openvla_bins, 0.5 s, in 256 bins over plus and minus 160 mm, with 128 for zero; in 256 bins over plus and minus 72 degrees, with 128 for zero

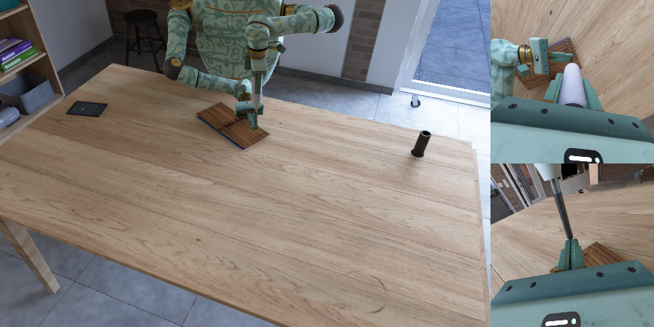R 38 -145 1455, 24 79 -56, -97 16 -18, 1. L 41 -271 1323, 0 73 68, 9 68 -73, 36. Base. Camera 948, 1 -73 -68

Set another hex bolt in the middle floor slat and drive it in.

128 128 128 128 128 128 0 130 127 129 128 155 154 60 128 128 128
